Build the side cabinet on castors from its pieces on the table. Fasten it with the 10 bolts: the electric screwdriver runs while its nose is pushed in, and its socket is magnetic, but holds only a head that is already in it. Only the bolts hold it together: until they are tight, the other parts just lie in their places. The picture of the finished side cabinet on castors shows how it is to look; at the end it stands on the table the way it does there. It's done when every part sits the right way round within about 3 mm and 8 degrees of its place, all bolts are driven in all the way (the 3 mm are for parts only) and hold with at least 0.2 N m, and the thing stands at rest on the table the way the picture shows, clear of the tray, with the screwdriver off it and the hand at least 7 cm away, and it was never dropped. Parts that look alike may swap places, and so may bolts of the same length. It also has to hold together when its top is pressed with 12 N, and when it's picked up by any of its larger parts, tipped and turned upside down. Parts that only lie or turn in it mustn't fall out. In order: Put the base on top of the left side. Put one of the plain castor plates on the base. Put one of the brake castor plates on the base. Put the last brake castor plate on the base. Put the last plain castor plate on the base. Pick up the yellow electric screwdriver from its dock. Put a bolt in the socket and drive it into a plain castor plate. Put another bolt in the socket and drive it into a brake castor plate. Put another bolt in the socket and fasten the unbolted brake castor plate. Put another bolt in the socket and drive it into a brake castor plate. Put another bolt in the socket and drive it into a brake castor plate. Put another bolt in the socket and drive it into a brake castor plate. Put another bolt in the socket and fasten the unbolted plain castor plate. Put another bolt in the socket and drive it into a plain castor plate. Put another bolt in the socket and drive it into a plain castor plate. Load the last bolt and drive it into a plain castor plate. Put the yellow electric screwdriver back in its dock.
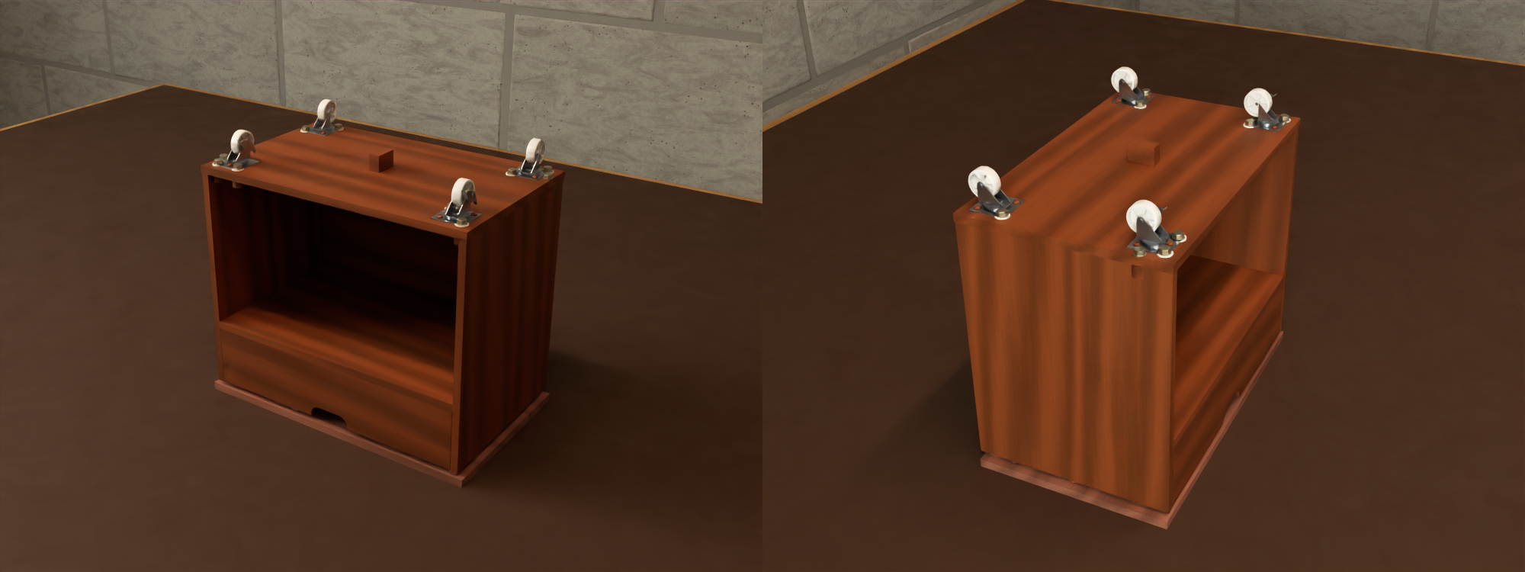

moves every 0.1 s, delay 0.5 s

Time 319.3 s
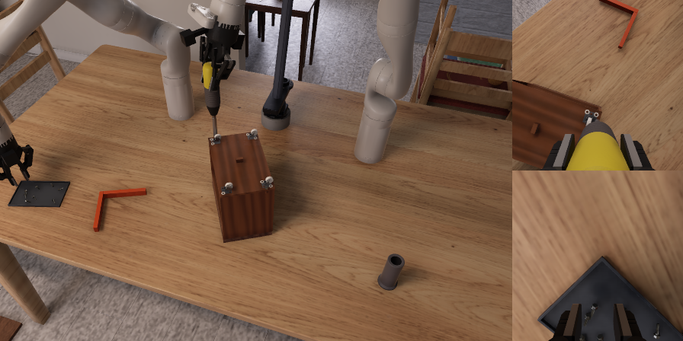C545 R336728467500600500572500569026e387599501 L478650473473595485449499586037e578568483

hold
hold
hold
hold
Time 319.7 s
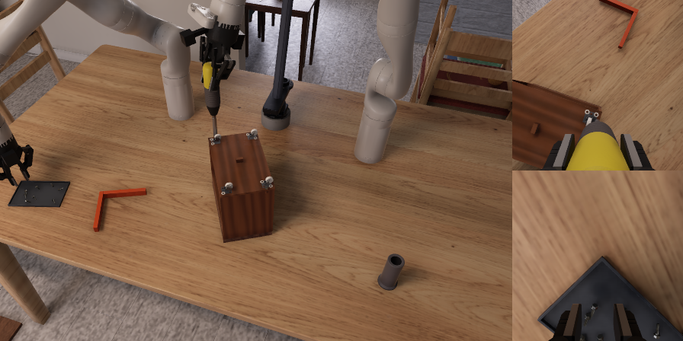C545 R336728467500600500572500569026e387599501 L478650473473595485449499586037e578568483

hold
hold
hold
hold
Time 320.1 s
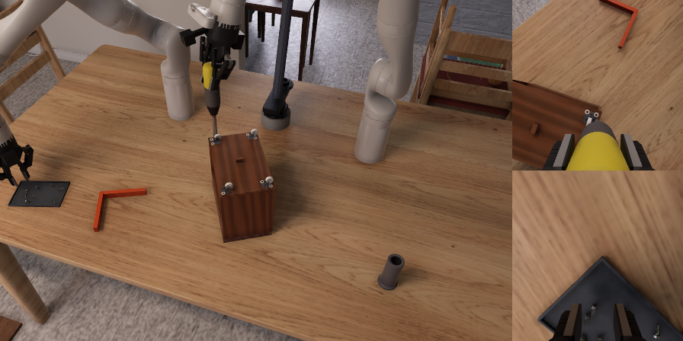C545 R336728467500600500572500569026e387599501 L478650473473595485449499586037e578568483

hold
hold
hold
hold
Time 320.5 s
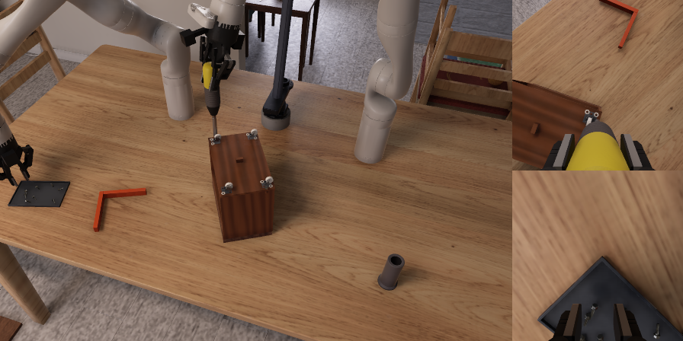C545 R336728467500600500572500569026e387599501 L478650473473595485449499586037e578568483

hold
hold
hold
hold
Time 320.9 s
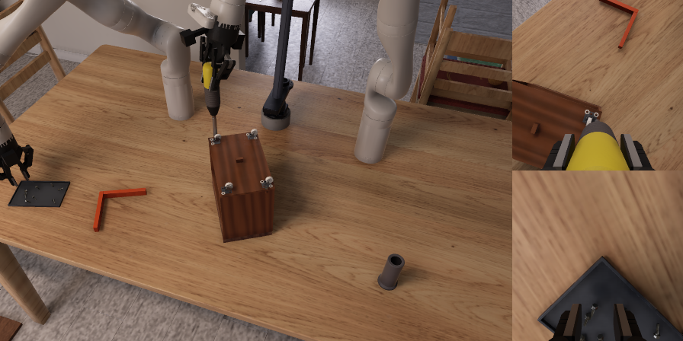C545 R336728467500600500572500569026e387599501 L478650473473595485449499586037e578568483

hold
hold
hold
hold
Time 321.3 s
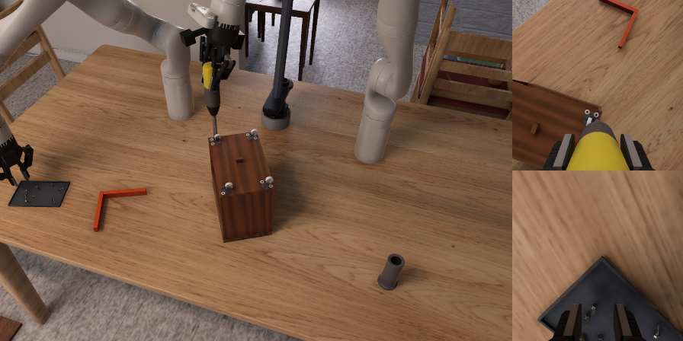C545 R336728467500600500572500569026e387599501 L478650473473595485449499586037e578568483

hold
hold
hold
hold
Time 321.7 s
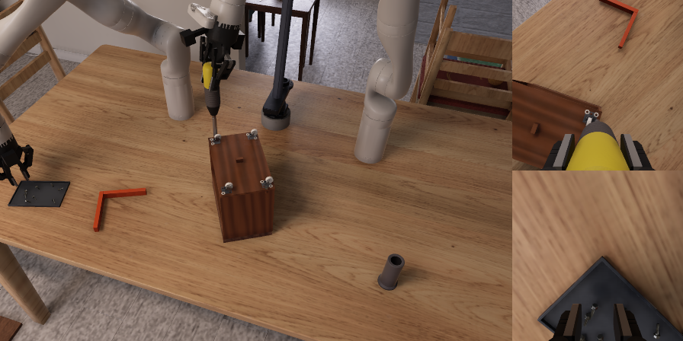C545 R336728467500600500572500569026e387599501 L478650473473595485449499586037e578568483

hold
hold
hold
hold
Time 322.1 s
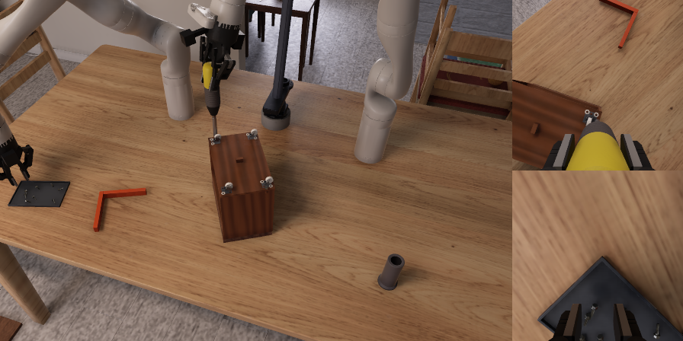C545 R336728467500600500572500569026e387599501 L478650473473595485449499586037e578568483

hold
hold
hold
hold
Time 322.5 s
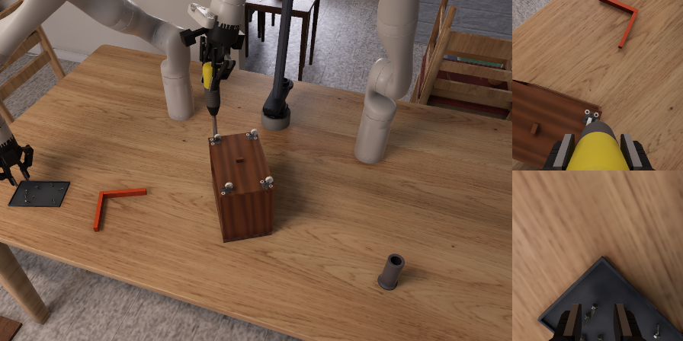C545 R336728467500600500572500569026e387599501 L478650473473595485449499586037e578568483

hold
hold
hold
hold
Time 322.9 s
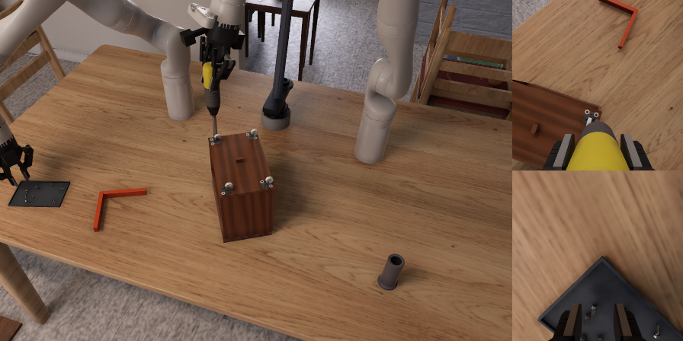C545 R336728467500600500572500569026e387599501 L478650473473595485449499586037e578568483

hold
hold
hold
hold
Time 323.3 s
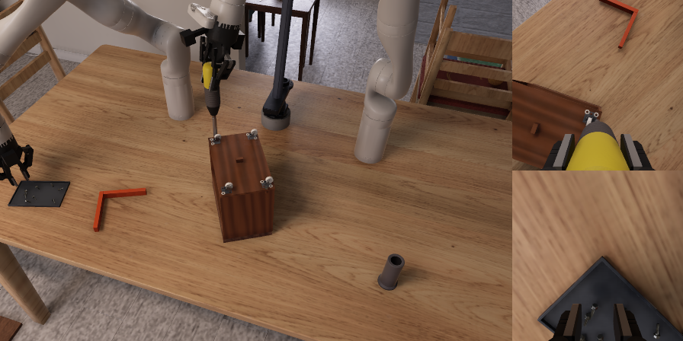C545 R336728467500600500572500569026e387599501 L478650473473595485449499586037e578568483

hold
hold
hold
hold
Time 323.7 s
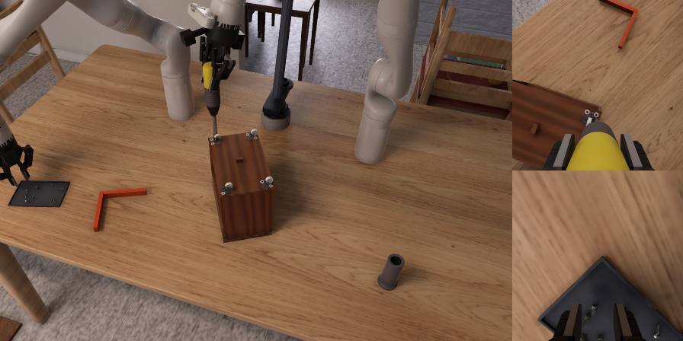C545 R336728467500600500572500569026e387599501 L478650473473595485449499586037e578568483

hold
hold
hold
hold
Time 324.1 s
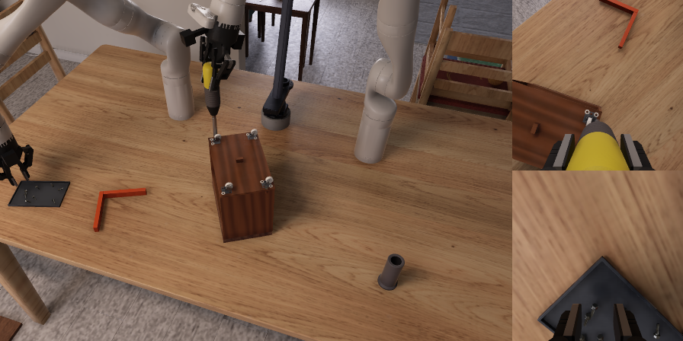C545 R336728467500600500572500569026e387599501 L478650473473595485449499586037e578568483

hold
hold
hold
hold
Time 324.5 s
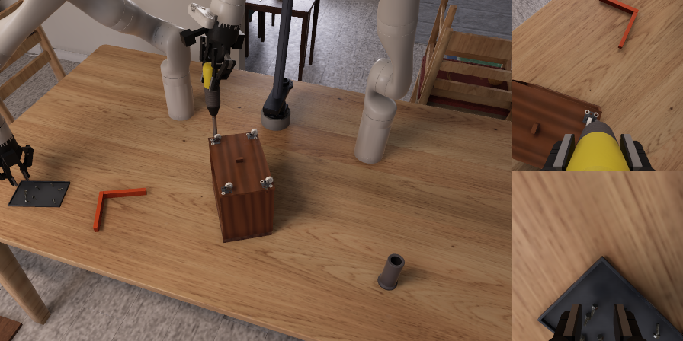C545 R336728467500600500572500569026e387599501 L478650473473595485449499586037e578568483

hold
hold
hold
hold
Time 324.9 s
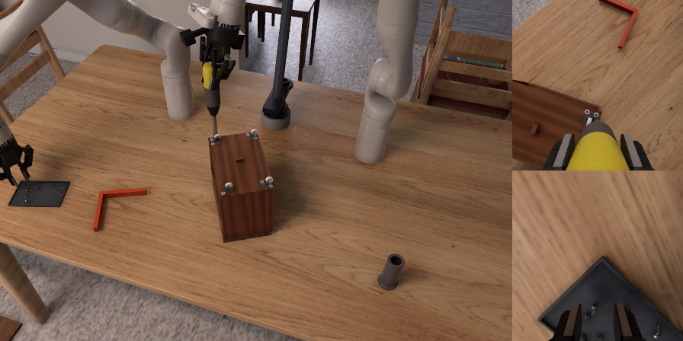C545 R336728467500600500572500569026e387599501 L478650473473595485449499586037e578568483

hold
hold
hold
hold
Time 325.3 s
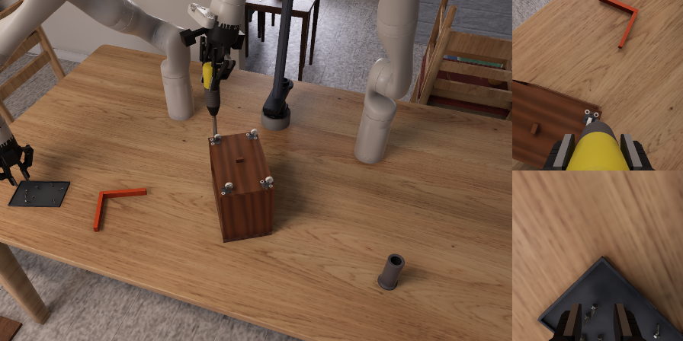C545 R336728467500600500572500569026e387599501 L478650473473595485449499586037e578568483

hold
hold
hold
hold
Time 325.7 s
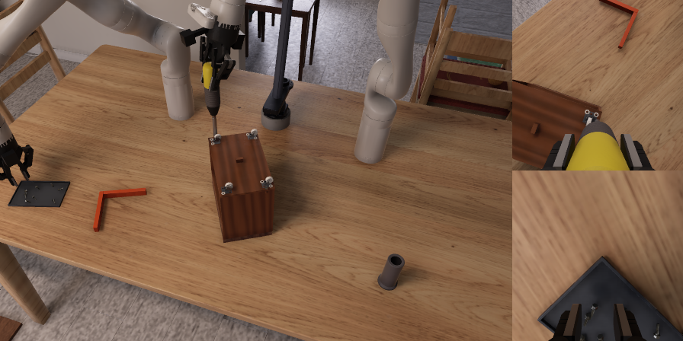C545 R336728467500600500572500569026e387599501 L478650473473595485449499586037e578568483

hold
hold
hold
hold
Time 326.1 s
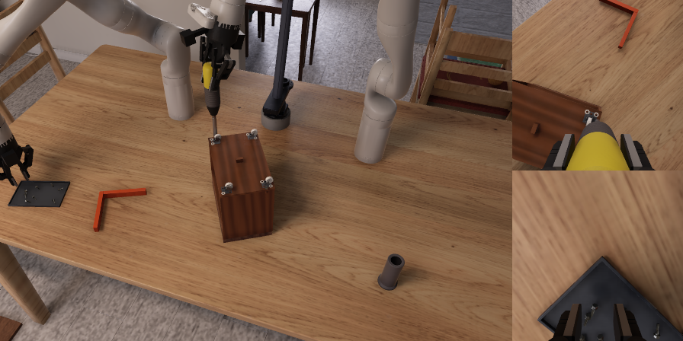C545 R336728467500600500572500569026e387599501 L478650473473595485449499586037e578568483

hold
hold
hold
hold
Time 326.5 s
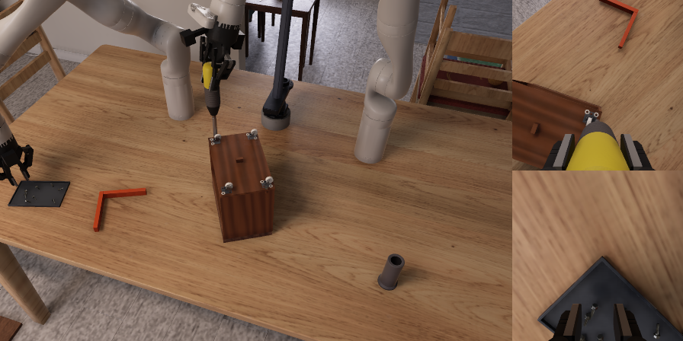C545 R336728467500600500572500569026e387599501 L478650473473595485449499586037e578568483

hold
hold
hold
hold
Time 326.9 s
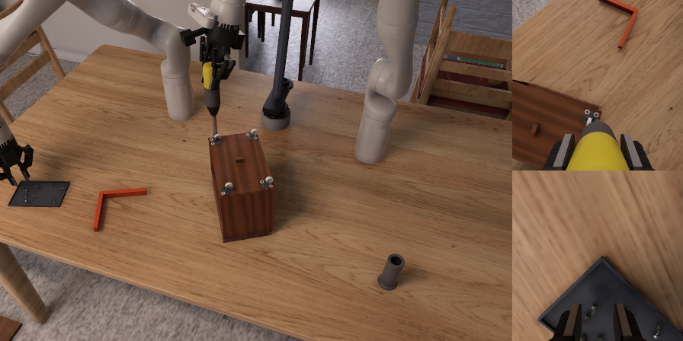C545 R336728467500600500572500569026e387599501 L478650473473595485449499586037e578568483

hold
hold
hold
hold
